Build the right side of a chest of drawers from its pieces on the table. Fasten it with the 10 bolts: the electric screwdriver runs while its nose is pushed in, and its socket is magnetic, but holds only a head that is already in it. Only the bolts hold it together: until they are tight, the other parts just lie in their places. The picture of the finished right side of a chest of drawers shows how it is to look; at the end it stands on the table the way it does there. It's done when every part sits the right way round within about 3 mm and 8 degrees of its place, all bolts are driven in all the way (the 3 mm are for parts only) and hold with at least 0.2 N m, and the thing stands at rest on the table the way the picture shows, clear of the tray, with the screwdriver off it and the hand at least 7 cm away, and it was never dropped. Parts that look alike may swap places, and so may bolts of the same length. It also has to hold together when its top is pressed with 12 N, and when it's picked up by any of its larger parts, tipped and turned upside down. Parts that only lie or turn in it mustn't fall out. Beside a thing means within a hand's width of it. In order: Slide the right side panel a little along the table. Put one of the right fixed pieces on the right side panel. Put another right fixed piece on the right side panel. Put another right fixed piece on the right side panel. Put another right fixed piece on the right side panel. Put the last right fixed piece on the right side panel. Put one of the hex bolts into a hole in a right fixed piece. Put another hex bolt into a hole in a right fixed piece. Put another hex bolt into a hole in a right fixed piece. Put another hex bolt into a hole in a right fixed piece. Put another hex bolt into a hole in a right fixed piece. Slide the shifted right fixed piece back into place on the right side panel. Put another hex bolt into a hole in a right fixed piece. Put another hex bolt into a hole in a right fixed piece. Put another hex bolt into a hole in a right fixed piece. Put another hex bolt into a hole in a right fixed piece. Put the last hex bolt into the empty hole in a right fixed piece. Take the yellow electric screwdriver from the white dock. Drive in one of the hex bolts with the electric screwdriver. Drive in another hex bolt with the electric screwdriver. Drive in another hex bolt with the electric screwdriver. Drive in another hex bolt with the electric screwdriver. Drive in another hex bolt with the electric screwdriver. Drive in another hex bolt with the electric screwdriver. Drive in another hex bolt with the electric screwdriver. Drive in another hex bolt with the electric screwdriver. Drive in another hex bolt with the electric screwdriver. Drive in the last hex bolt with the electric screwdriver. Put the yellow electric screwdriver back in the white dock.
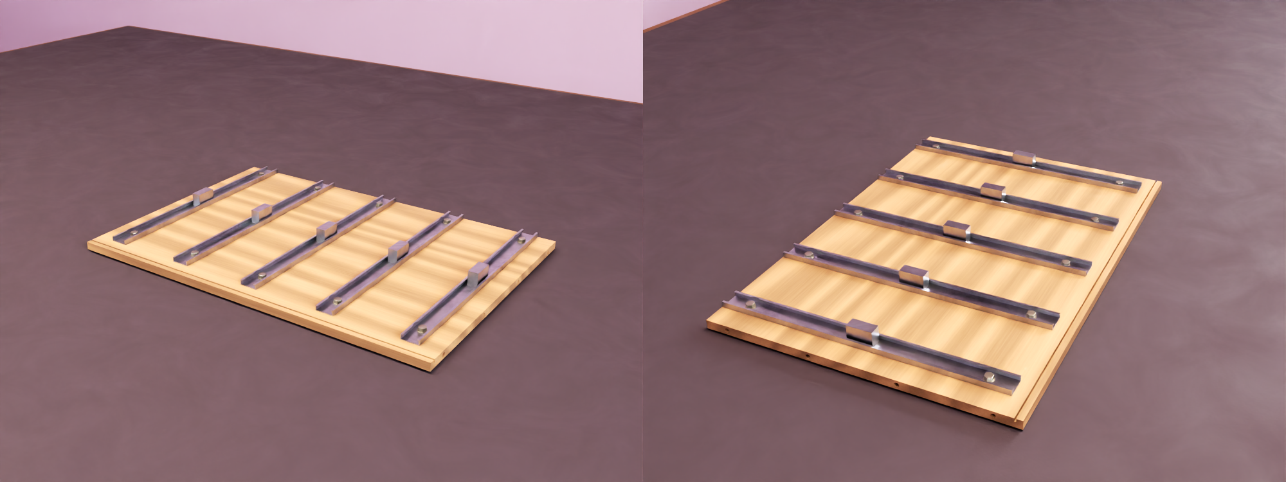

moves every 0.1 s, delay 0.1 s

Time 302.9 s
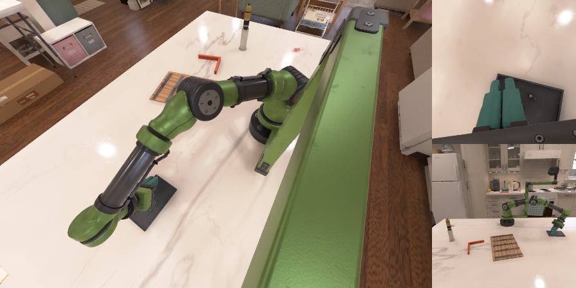C560 R449625288509579561599501485006e493553307

R507483533500502501500
R510486541500503501500
R512489546501504501500
R513492550501504501500
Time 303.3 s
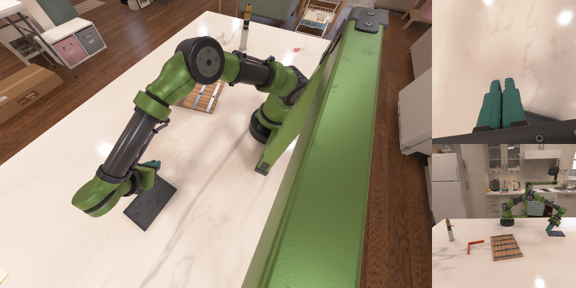C560 R453618304510579560598502482006e494537323

R514494551500503502500e508474539
R513495550500503502500
R512496550501503502500
R511497551501504503500
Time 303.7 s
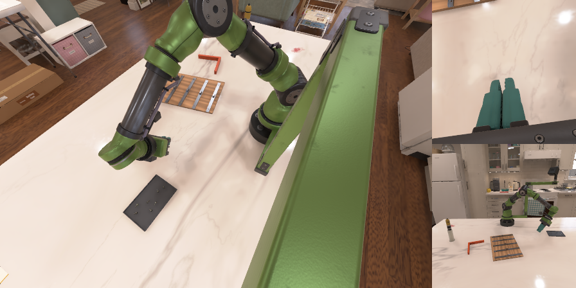C560 R458616323510579560597505478006e497529336

R511498551501504504500
R510500551501503504500
R510502551502503504500e515487525
R511504551502503505500
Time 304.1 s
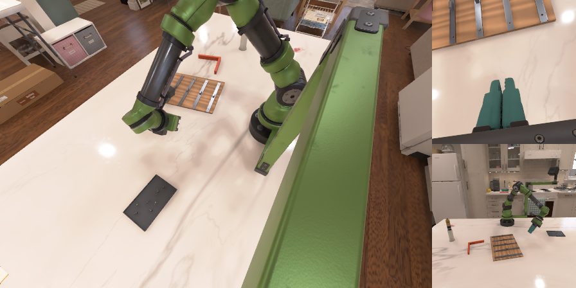C560 R462615344509579561596510473006e504520347

R511506550502503506500
R511507550502503506500
R511508550502504506500
R512510547502503506500
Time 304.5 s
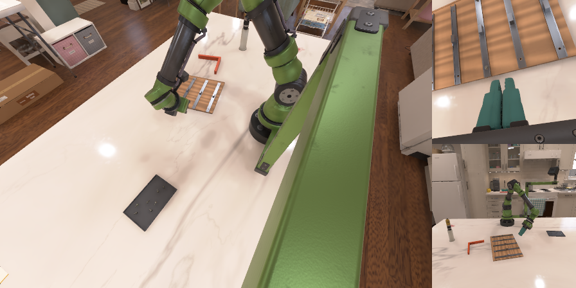C560 R468618369505578563593520468006e512516358

R511511541502503506500
R509512532502502505500
R506512522502501503500
R503511512501501502500
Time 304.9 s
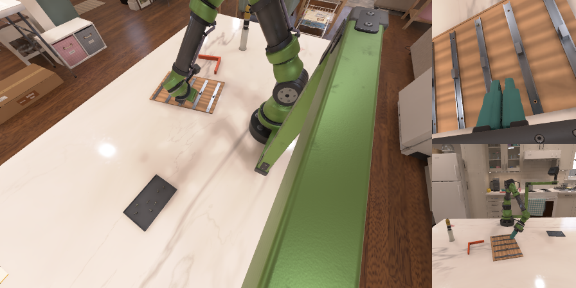C560 R471622384501576564590527466006e513515362

R501509505
R500506501
hold
hold
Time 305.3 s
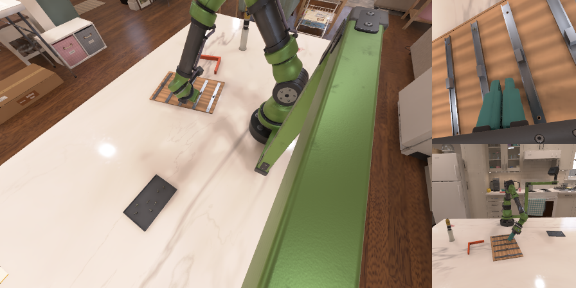C560 R472626387501576565589529465006e511517363

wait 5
R500500500500500500505
hold
hold
hold
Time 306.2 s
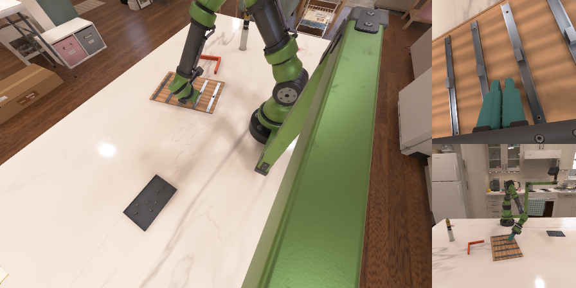C560 R472626387501576565589529465011e511517363

hold
R500500500501500498500
R499499499502499495500e495505502
R499499498503499490500
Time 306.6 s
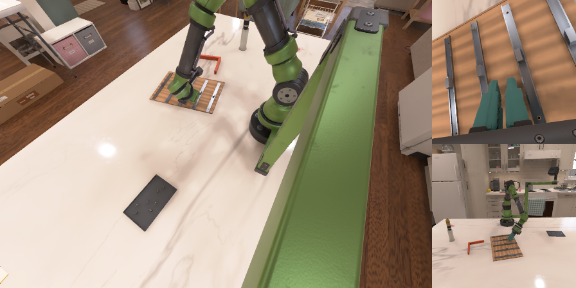C560 R472626387503575566590527466011e510518363

R499498498505499486500
R498498497508498483500
R498499497510498482511
R498499496513498484500
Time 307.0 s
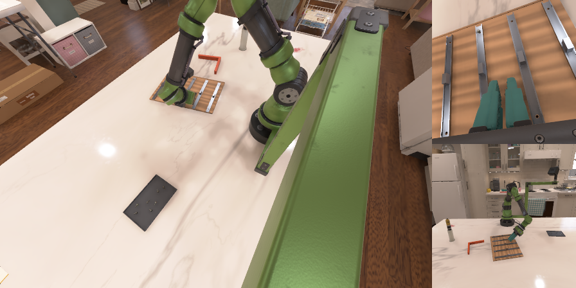C560 R471625386518565574595508470011e502524359

R498499496516499486500
R498500496518499490500
R498500497519499493500
R499499497517500495500
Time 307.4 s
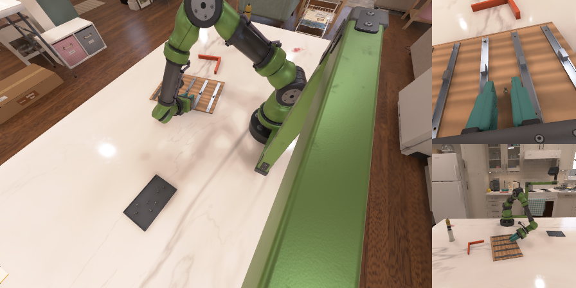C560 R471625384526541587596500472022e492534348

R499499498513500496500
R499500499508500498500
R500500500505500499500
hold
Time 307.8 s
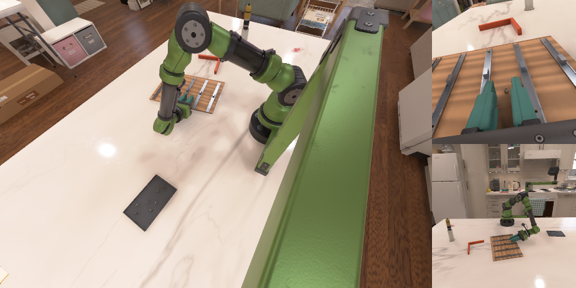C560 R470625383527528592596500472022e489540343

hold
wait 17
R500500500500500500493
R500500501500499500500
R501501501
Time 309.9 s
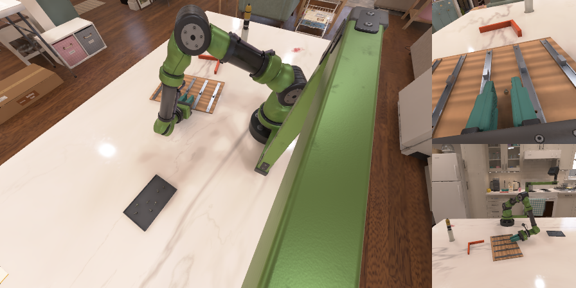C560 R470625384527527592596500472022e488540342

R502501502500498500500
R502502503500497500500
R501502503
R501501503500499500500
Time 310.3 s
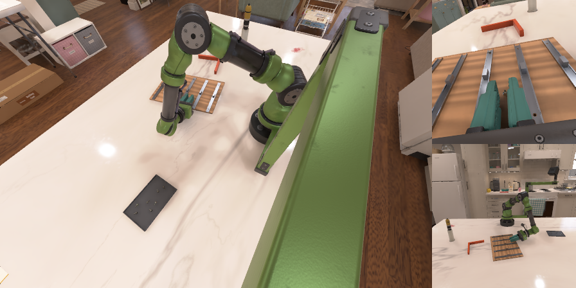C560 R471626384524527593597500475015e488540342

R501501503500499500500
hold
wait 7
R499500500500500500493
hold
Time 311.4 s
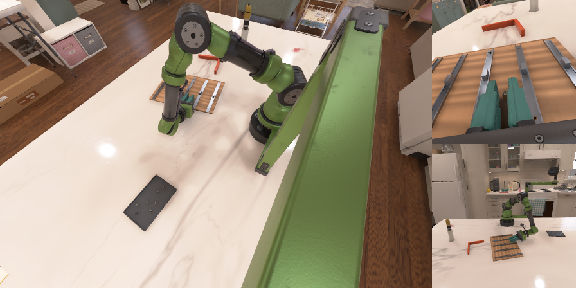C560 R471626385523527593597500476015e488540343

R500500500
hold
R500500500500500500497
hold
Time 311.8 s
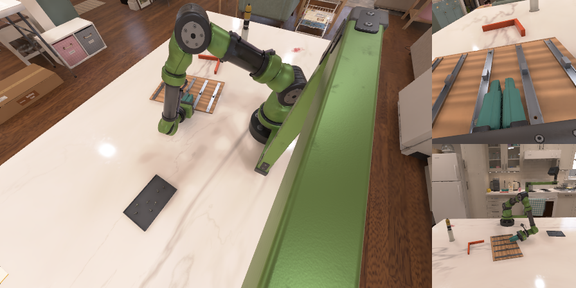C560 R471626385523527593597500476006e488540343

hold
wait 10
R500497500
R501494499
R501490499499500500500
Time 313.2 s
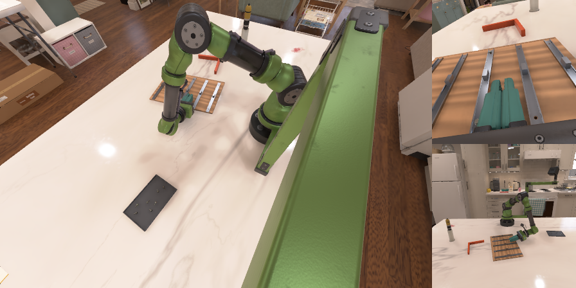C560 R471625385523527593597500476005e489539343

R500487499497499500500
R498486500493498502500
R495487501489497503500e518475517
R493490501484496503500
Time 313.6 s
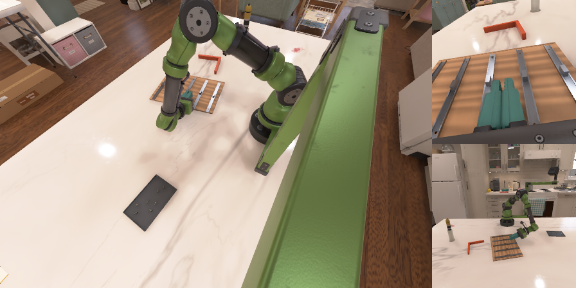C560 R471621385521532592597500477005e493533344

R492494501480494504500
R492496500477492504500
R492498500476490503500
R491499501476489502500
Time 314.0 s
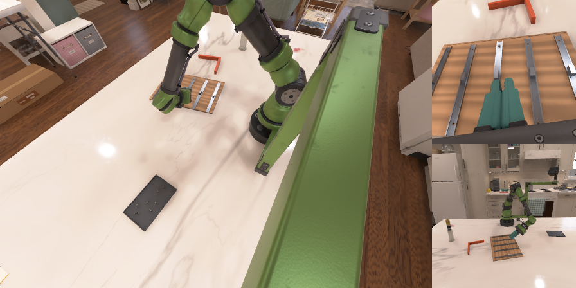C560 R468617385510561579599500488005e507519356

R490500501477487501500
R488500500477485500500
R488502499478483499500
R487502500479481497500
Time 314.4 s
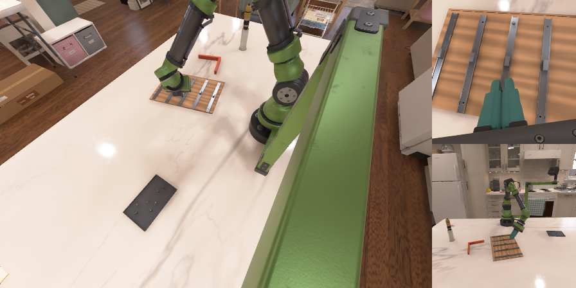C560 R464617386498582558600500505005e517513362

R487501500479478496500
R487501499481476495500e512506531
R486502498483473493500
R485503496485470492500
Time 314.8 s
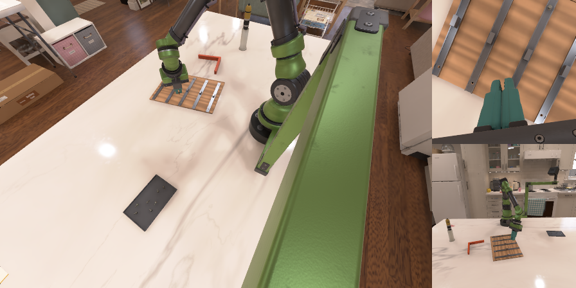C560 R458618386489595529594500535005e524513373

R484504495487467492500
R485505496491466492500
R486506496494467493500
R488507496496472495500
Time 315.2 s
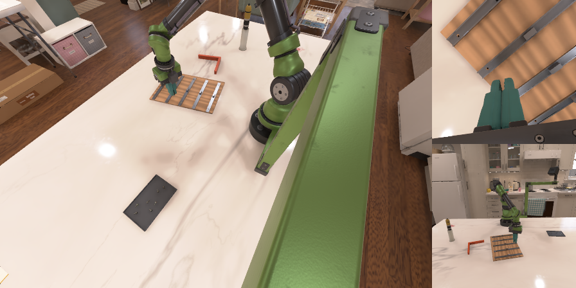C560 R452619384494600506568500573005e521522386

R491508497498478497500
R495507498499486498500
R499505499
R501503500500498500500
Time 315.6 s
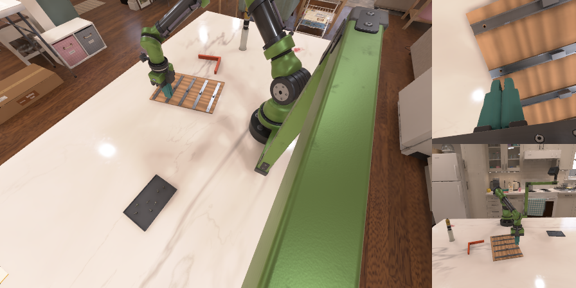C560 R448622383498600501541500591005e517528389

hold
hold
hold
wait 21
R498500500
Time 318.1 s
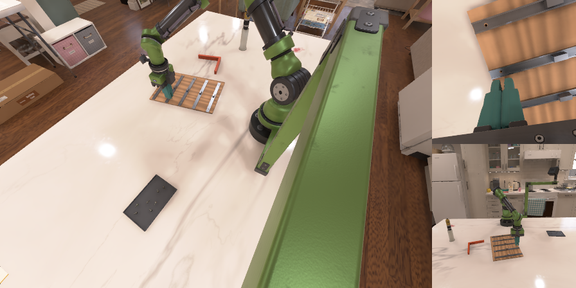C560 R448623383498600501539500592005e517528389

R495501502
R492503503
R489504504
R488505503
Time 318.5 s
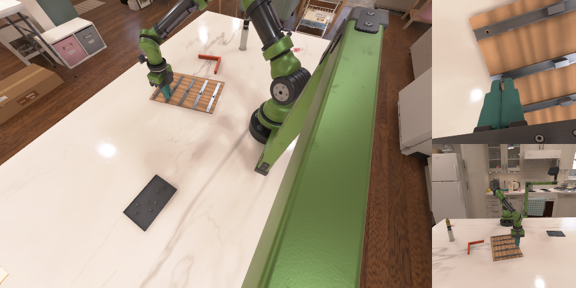C560 R445624384499600501539500592005e514530390

R491506503
R494506503
R497505502
R500504500
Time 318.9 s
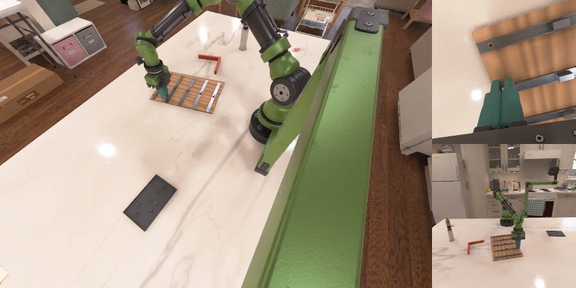C560 R442626385499600501539500592005e512533390

R501503499
hold
R499501500
hold
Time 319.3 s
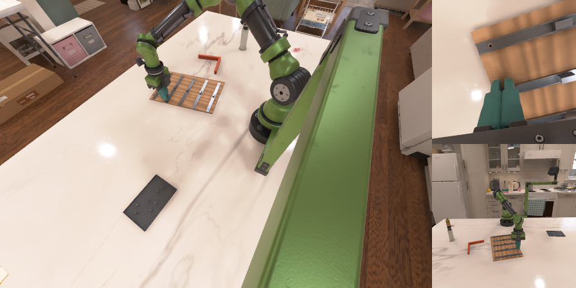C560 R442627385498600501539500592005e511533390

R499500501
hold
R500501501
R501501500
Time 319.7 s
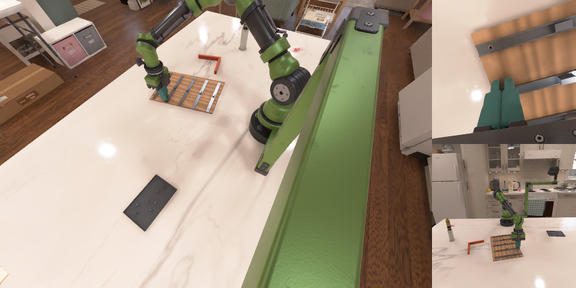C560 R442627385498600501539500592005e511534390

hold
hold
R500501500
R500503501
R500503500
